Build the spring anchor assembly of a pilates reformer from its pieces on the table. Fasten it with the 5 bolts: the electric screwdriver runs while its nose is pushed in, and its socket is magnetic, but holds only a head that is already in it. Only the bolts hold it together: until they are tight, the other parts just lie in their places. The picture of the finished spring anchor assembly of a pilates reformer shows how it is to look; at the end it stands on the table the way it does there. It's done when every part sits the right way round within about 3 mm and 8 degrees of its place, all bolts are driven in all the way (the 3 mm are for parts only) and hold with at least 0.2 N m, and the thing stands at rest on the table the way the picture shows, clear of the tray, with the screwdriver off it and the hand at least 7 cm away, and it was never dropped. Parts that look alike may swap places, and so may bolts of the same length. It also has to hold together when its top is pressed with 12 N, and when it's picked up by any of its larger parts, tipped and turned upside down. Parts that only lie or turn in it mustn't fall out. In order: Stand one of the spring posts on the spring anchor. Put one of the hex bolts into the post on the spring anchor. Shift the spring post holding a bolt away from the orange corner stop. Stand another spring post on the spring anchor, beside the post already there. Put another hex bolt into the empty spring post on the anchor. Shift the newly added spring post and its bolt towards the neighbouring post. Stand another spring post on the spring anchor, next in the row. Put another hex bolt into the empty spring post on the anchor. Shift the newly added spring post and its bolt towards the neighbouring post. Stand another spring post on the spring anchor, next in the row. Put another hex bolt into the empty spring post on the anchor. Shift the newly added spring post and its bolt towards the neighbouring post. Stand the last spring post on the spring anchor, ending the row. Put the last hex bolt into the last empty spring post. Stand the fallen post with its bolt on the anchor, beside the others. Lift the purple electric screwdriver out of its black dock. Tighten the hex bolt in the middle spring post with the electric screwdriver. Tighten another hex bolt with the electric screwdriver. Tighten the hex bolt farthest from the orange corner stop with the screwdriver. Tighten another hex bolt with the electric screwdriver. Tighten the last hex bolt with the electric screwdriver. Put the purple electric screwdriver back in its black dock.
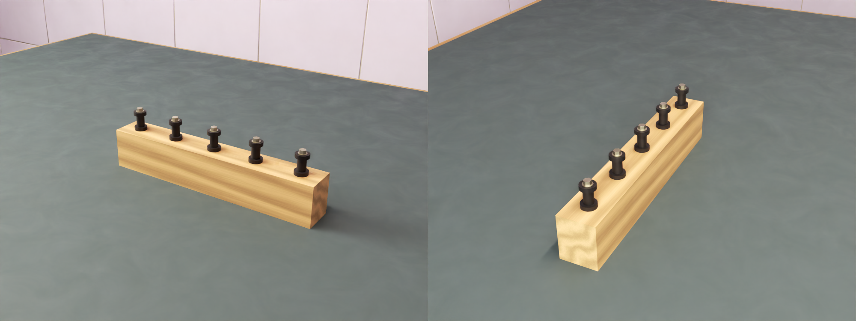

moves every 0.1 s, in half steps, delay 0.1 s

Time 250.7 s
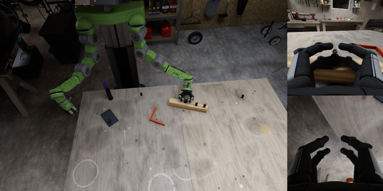C554 R338787421500600500588499453028t518478647i518522647m482522647r482478647e362743493 L563799442476502403403499524010t518514630i518488630m482487630r482511630e515767530

L504478499
L509478496
L515484493
L521490491
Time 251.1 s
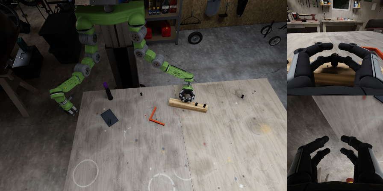C554 R337787421500600500588499453028t518478647i518522647m482522647r482478647e362743493 L565795441476502403403499524010t518514630i518488630m482487630r482511630e515766530

L521494493
L515496495
L508498498
hold
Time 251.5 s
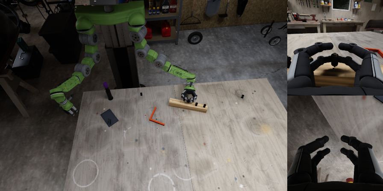C554 R338787421500600500588499453028t518478647i518522647m482522647r482478647e362743493 L569794439476502403403499524010t518514630i518488630m482487630r482511630e520764528

hold
hold
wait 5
L498502502
L498508500
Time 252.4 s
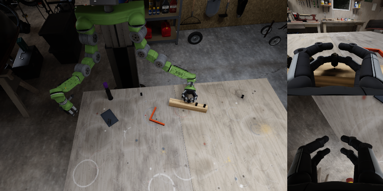C554 R338787421500600500588499453028t518478647i518522647m482522647r482478647e362743493 L569794439476502403403499524010t518514630i518488630m482487630r482511630e520764528

L498514500
L498516500
L498514502
L498512502
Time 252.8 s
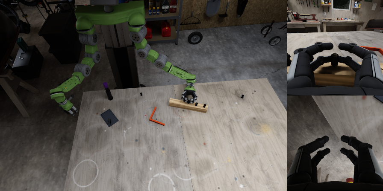C554 R338787421500600500588499453028t518478647i518522647m482522647r482478647e362743493 L569796439476502403403499524010t518514630i518488630m482487630r482511630e521765527

L497510503
L496506501
L498504500m500501499r500499499
Li500498501m500499500r500501500
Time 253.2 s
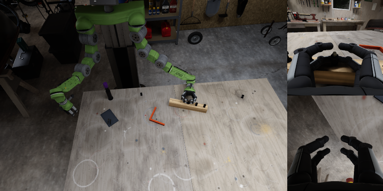C554 R338787421500600500588499453028t518478647i518522647m482522647r482478647e362743493 L569799439476502403403499524010t518514630i518488630m482487630r482511630e521765527

Lt500501501i500497501m500497500r500504501
Lt500502501i500496501r500504501
hold
Lr500502500
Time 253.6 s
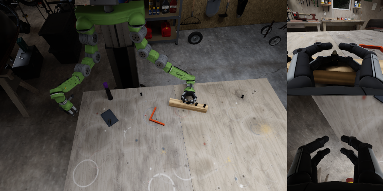C554 R338787421500600500588499453028t518478647i518522647m482522647r482478647e362743493 L569799439476502403403499524013t518515631i518486630m482485630r482514631e522765527

hold
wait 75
L500498508
L503492524
L508478537
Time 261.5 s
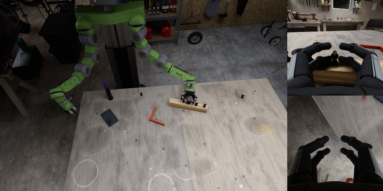C554 R338787421500600500588499453028t518478647i518522647m482522647r482478647e362743493 L569799439476502403403499524016t518516631i518484631m482484630r482516631e522765527

L508454537
L506440527
L502446516
L500462508e495488503
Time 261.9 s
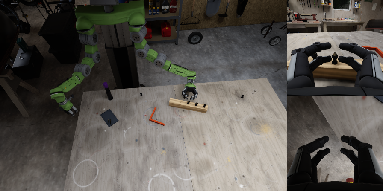C554 R338787421500600500588499453028t518478647i518522647m482522647r482478647e362743493 L571792446477502403403499523016t518516631i518484631m482484630r482516631e519765531

hold
L500492502
hold
hold
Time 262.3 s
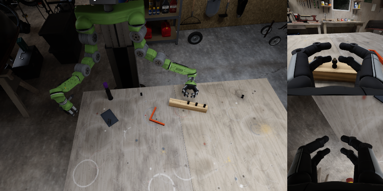C554 R337788421500600500588499453028t518478647i518522647m482522647r482478647e362743493 L571787447476502403403499524016t518516631i518484631m482484630r482516631e518763531

hold
hold
B500505500
B500514500
B500523500
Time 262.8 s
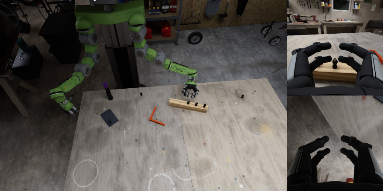C554 R338788421501600500588499453028t518478647i518522647m482522647r482478647e362743493 L571786447476502403403499524016t518516631i518484631m482484630r482516631e519763531

B500532500
B500540500
B500547500
B500553500
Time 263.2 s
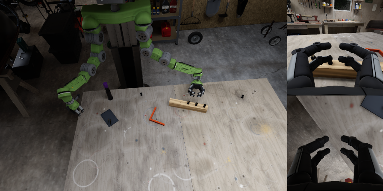C554 R352788421501600500588499453028t518478647i518522647m482522647r482478647e374743493 L586787447476502403403499524016t518516631i518484631m482484630r482516631e531763532

L500500502 B500558500
B500562500
B500565500
B500567501
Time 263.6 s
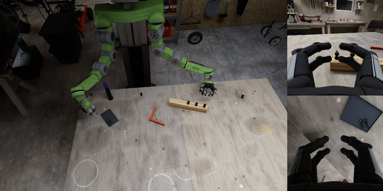C554 R376788422501600500588499453028t518478647i518522647m482522647r482478647e398743494 L610787448476502403403499524016t518516631i518484631m482484630r482516631e554763532

B500567501
B500566500
B500564500
B500561500
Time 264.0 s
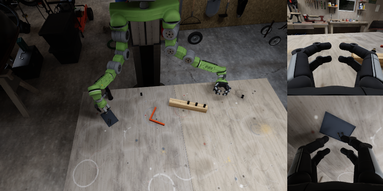C554 R404787422500600500588500453028t518478647i518522647m482522647r482478647e425743494 L638787449476502403403499524016t518516631i518484631m482484630r482516631e581763533

B500556500
B500550500
B500544500
B500536500
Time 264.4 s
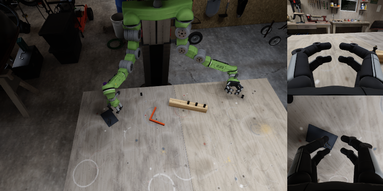C554 R427787423500600500589500454028t518478647i518522647m482522647r482478647e448743495 L660787449476502403403499524016t518516631i518484631m482484630r482516631e605763534

B500528500
B500519500
B500510500
hold
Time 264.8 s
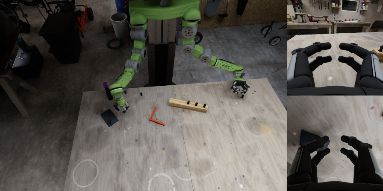C554 R438787423500600500589500453028t518478647i518522647m482522647r482478647e461743495 L671787450476502403403499524016t518516631i518484631m482484630r482516631e617763534

hold
hold
hold
hold
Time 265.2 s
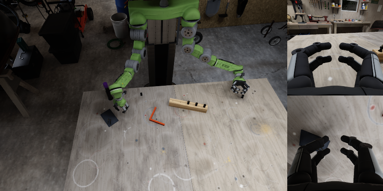C554 R437788423501600500588499453028t518478647i518522647m482522647r482478647e461743495 L670787450476502403403499524016t518516631i518484631m482484630r482516631e618763534

hold
hold
hold
hold
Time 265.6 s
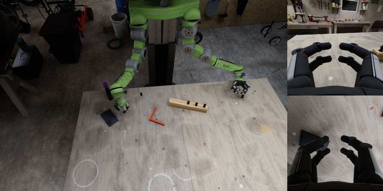C554 R438787423500600500589499453028t518478647i518522647m482522647r482478647e462743495 L671787450476502403403499524016t518516631i518484631m482484630r482516631e618763534

hold
hold
hold
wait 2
L493500497505504497500t500505500i500495500m500494500r500505500
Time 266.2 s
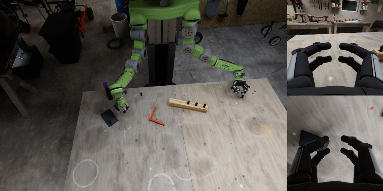C554 R437787423500600500589499453028t518478647i518522647m482522647r482478647e462743495 L671787450476502403403499524016t518516631i518484631m482484630r482516631e618763534

L487506489517510492500t500506500i500494500r500506500
L480510482532518487500
L475516479547526481500
L478518483556530477500m500499500
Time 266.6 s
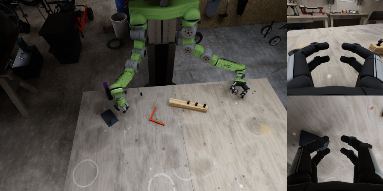C554 R437787423500600500589499453028t518478647i518522647m482522647r482478647e462743495 L667790447468518407405501532027t518522631i518479631m482479630r482521631e619761533

L486522491560528474500
L498522502561526470500
L509522512562522467500
L521520520562518465500
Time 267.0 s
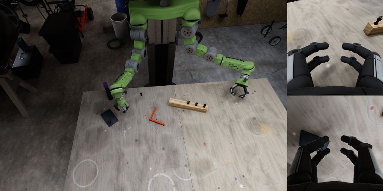C554 R437787423500600500589499453028t518478647i518522647m482522647r482478647e462743495 L666796446460560431414501551028t518522631i518478631m482478631r482522631e623753526

L535522527561514463500
L548522530561512462500
L557526532562508459500
L561526533558504458500
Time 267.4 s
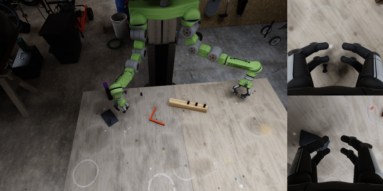C554 R437787423500600500589499453028t518478647i518522647m482522647r482478647e462743495 L674802453474591467419498559028t518522631i518478631m482478631r482522631e627745517

L560526531552500459500
L550528523540500466500
L530532514524500478500
L512528508509500488500
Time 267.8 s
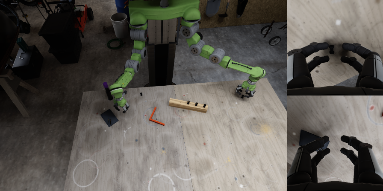C554 R437788423500600500589499453028t518478647i518522647m482522647r482478647e462743495 L686808459497600499419498559028t518522631i518478631m482478631r482522631e629742508

hold
hold
L498500500500500500500
L498500500
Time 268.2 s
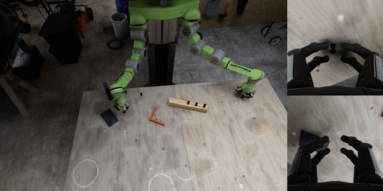C554 R437787423500600500589499453028t518478647i518522647m482522647r482478647e462743496 L687811460501600501419500559028t518522631i518478631m482478631r482522631e629743507

hold
hold
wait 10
L498506500t500499500i500501500m500501500r500499500
L499520494500498500500
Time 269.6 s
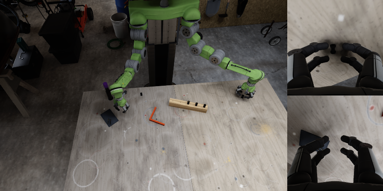C554 R437787423500600500589499453028t518478647i518522647m482522647r482478647e462743495 L688812459501600502419499559028t518522631i518478631m482478631r482522631e629743507

L500534492500496500500t500498499i500502499m500502499r500498499
L502538491t500496498i500505498m500505498r500495498
L501536496t500494498i500508497m500508497r500492497
L502526500t500495498i500508497m500508497r500492497
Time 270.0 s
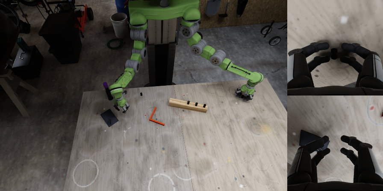C554 R437787423500600500589499453028t518478647i518522647m482522647r482478647e462743495 L688818458500600502418499558024t518520630i518480630m482480630r482520630e630744505

L498516502t500502502i500497502m500497502r500503502
L498504502t500504502
hold
hold
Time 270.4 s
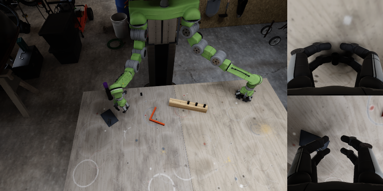C554 R437787423500600500589499453028t518478647i518522647m482522647r482478647e462743496 L688822458500600502418499558020t518519630i518482630m482483630r482518630e631744505

Li500499500r500501500
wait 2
L498498502
Lt500497500i500503500m500503500r500497500
Lt500494500i500505500m500505500r500495500
Li500505500m500505500r500495500
Li500505500m500505500r500495500
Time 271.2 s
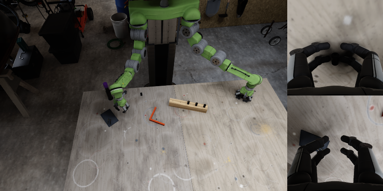C554 R437787423500600500589499453028t518478647i518522647m482522647r482478647e462743495 L688822458500600502418499558019t518517631i518482631m482482631r482518631e631744505

Lt500498500i500505500m500505500r500495500
Lt500498500i500505500m500505500r500495500
Lt500497500i500505500m500505500r500495500
Lt500496500i500505500m500500499r500500499
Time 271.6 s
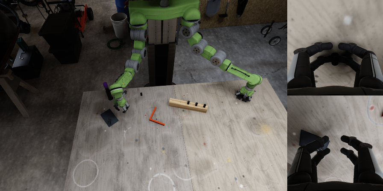C554 R437787423500600500589499453028t518478647i518522647m482522647r482478647e462743495 L688822458500600502418499558009t518513631i518488631m482488631r482513631e631744505

Lt500496500i500505500m500500499r500500499
Lt500496500i500505500
Lt500496500
Lt500496500
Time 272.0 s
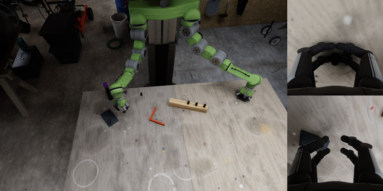C554 R437787423500600500589499453028t518478647i518522647m482522647r482478647e462743495 L688822458500600502418499558000t518509631i518493631m482487631r482513631e631744505

Lt500500499i500502499m500502499r500498499
Lt500500498i500503497m500503498r500497498
Lt500499498i500505497m500504498r500496498
Li500504498m500504499
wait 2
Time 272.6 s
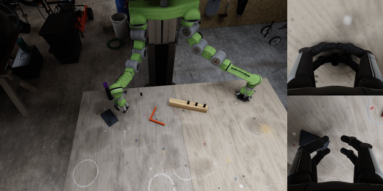C554 R437787423500600500589499453028t518478647i518522647m482522647r482478647e462743495 L688822458500600502418499558000t518508630i518495630m482488630r482512630e631744505

hold
hold
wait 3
L498494502
L498484502
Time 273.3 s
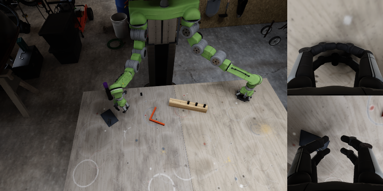C554 R437787423500600500589499453028t518478647i518522647m482522647r482478647e462743495 L688822458500600502418499558000t518508630i518495630m482488631r482512630e631744505

L497470503
L496456501
L496446501
L498444500
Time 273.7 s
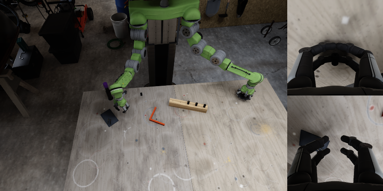C554 R437787423500600500589499453028t518478647i518522647m482522647r482478647e462743495 L688816457501600502418500558000t518508630i518495630m482488631r482512630e630743505

L498454502
L498474502
hold
hold
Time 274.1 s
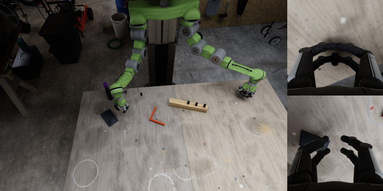C554 R437787423500600500589499453028t518478647i518522647m482522647r482478647e462743495 L688808458501600502418499558000t518508630i518495630m482488631r482512630e630740506

hold
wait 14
L497508503
L497520503
L498536502
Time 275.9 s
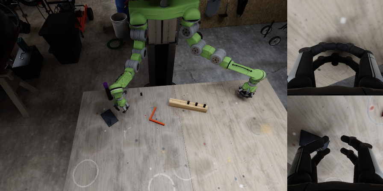C554 R437787423500600500589499453028t518478647i518522647m482522647r482478647e462743495 L688810458500600502418499558000t518508630i518495630m482488631r482512630e630740505

L500544502
L498544502
L498536502
L498526502
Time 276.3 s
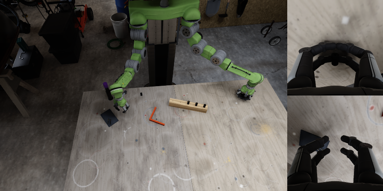C554 R437787423500600500589499453028t518478647i518522647m482522647r482478647e462743495 L688819458500600502418499558000t518508630i518495630m482488631r482512630e631743505

L497516503
L498506500
L498500500
Lt500501500i500499500m500501499r500499500
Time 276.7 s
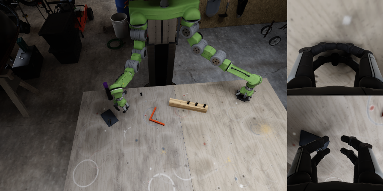C554 R437787423500600500589499453028t518478647i518522647m482522647r482478647e462743495 L688822458500600502418499558000t518508630i518495630m482488631r482512630e631744505

Lt500506500i500492500m500496499r500503500
Lt500510500i500487500m500493499r500506500
Li500488500m500494500r500506500
hold
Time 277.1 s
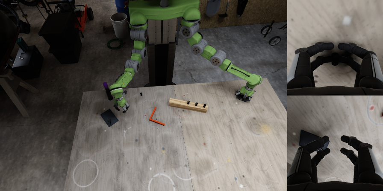C554 R437787423500600500589499453028t518478647i518522647m482522647r482478647e462743495 L688822458500600502418499558013t518515630i518487630m482484630r482516630e631744505

hold
hold
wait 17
L498488502t500504500i500496500m500496500r500503500e496506501
L497468503
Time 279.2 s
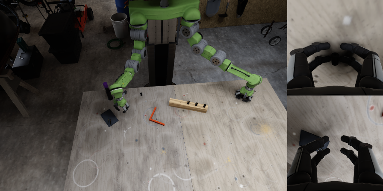C554 R437787423500600500589499453028t518478647i518522647m482522647r482478647e462743495 L688822458500600502418499558021t518518630i518482631m482482631r482519631e631744505

L498450502500506500500i500497500
L498440502500524500500
L499448506500544500500
L500470508500558500500
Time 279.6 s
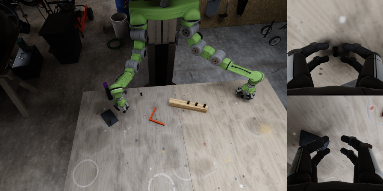C554 R437787423500600500589499453028t518478647i518522647m482522647r482478647e462743495 L688812458501600501425500566028t518522630i518478631m482478631r482522631e630743505

L504490507500566500500
L504500507500570500500
L503500505500572500500
L501498506500572500500
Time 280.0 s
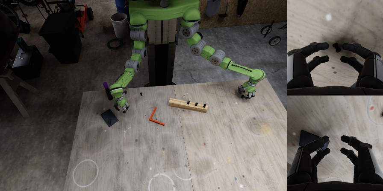C554 R437787423500600500589499453028t518478647i518522647m482522647r482478647e462743495 L690810460501600501464500593028t518522630i518478631m482478631r482522631e630744506

L502498508500570500500
L502496508500570500500
L502496508500570500500
L502498508500570500500
